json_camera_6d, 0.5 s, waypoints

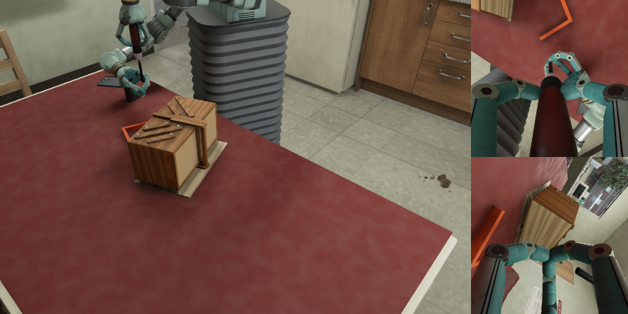R -357 -259 1500, 70 57 -43, 13 -70 -71, 0, tips 0 -8 132, 7 4 131, -7 4 131. L -357 -407 1398, 1 80 60, -89 28 -36, 26, tips 0 23 132, 18 -9 132, -17 -8 132. Base. Camera 835, -1 -79 -61
{"right": {"position": [-0.357, -0.259, 1.500], "rotation": [0.700, -0.437, 0.565, 0.135, -0.696, -0.705], "gripper": 0.000, "thumb": [0.000, -0.008, 0.132], "index": [0.007, 0.004, 0.131], "middle": [-0.007, 0.004, 0.131]}, "left": {"position": [-0.357, -0.407, 1.398], "rotation": [0.455, 0.531, -0.715, -0.891, 0.276, -0.361], "gripper": 0.026, "thumb": [0.000, 0.023, 0.132], "index": [0.018, -0.009, 0.132], "middle": [-0.017, -0.008, 0.132]}, "base": [0.000, 0.000, 0.000]}

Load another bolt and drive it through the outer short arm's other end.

{"right": {"position": [-0.357, -0.259, 1.500], "rotation": [0.699, -0.438, 0.565, 0.135, -0.696, -0.706], "gripper": 0.000, "thumb": [0.000, -0.007, 0.130], "index": [0.004, 0.003, 0.130], "middle": [-0.004, 0.003, 0.129]}, "left": {"position": [-0.355, -0.393, 1.402], "rotation": [0.269, 0.578, -0.771, -0.963, 0.165, -0.213], "gripper": 0.011, "thumb": [0.000, 0.007, 0.121], "index": [0.001, 0.002, 0.118], "middle": [0.000, 0.003, 0.117]}, "base": [0.000, 0.000, 0.000]}
